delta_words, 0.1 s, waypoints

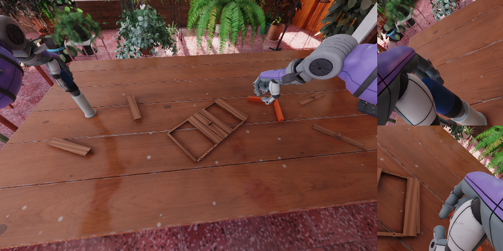R 257 345 412, 0 100 0, -29 0 96, 5, tips 17 33 107, 18 61 108, 7 44 74, -10 40 66. L -442 313 468, 2 100 -1, 36 -1 -93, 58, tips 15 -10 124, 21 -83 125, 4 -83 125, -13 -84 122. Base. Head -5 50. Camera 478, 0 77 64, 100 0 0

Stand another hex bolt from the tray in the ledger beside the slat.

R close 1t500500500i500500500m500500500r500500499 L right 2 up 79 tipaway 0 open 1t500500500i500500500m500500500r500500500 B500500500 E499500
